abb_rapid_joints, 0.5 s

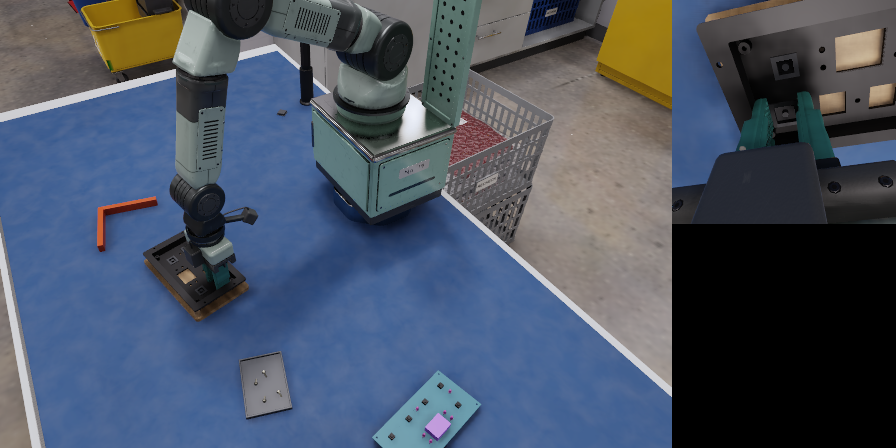R joints -14 55 -1 110 3 14 -1, 427 74 788, 0 0 -100, 20 -98 0, 25. Camera 574 795 1602, -37 -62 -69, -86 51 0
MoveAbsJ [-14.1,55.5,-0.6,110.3,2.8,13.9,-0.8], vmax, fine, tool0;
g_MoveTo 24.5;

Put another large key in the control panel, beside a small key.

MoveAbsJ [-13.8,55.7,-0.6,110.1,2.8,13.8,-0.9], vmax, fine, tool0;
g_MoveTo 39.5;
